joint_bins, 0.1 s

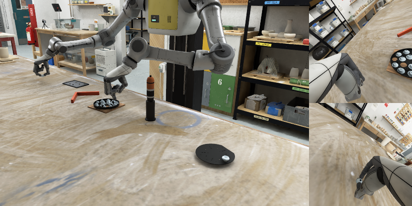R joints 1 50 1 81 35 -50 24, 536 -694 34, 2 -1 -100, 90 -43 2, 4, tips 17 36 122, 18 67 123, 7 47 72, -11 45 64. L joints 29 42 -47 113 28 -67 37, 609 161 104, 0 0 -100, -91 42 0, 0, tips 22 -48 87, 19 -51 134, 7 -48 80, -11 -43 71. Torso joints 782. Base. Camera 1237 966 457, -69 -63 -35, -68 74 1

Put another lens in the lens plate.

126 128 126 140 128 123 129 3 128 128 128 128 127 128 128 128 128 128 128 128 128 128 128 128 128 128 128 0 128 128 128 128 128 128 128 128 128 128 128 128 128 128 128 128
